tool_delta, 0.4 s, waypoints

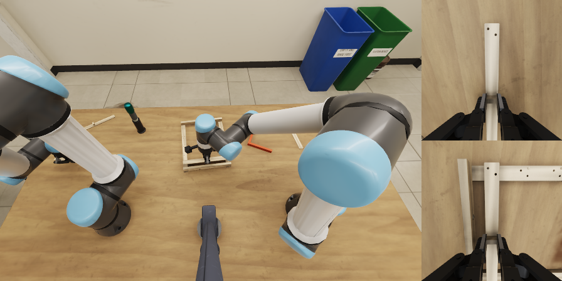R -21 803 407, 0 100 0, -13 0 99, 17. L -698 817 413, 1 100 0, -12 0 -99, 17. Camera 850, 0 85 53, 100 0 0

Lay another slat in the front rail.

R500499502500500500483 L500500500500500500483
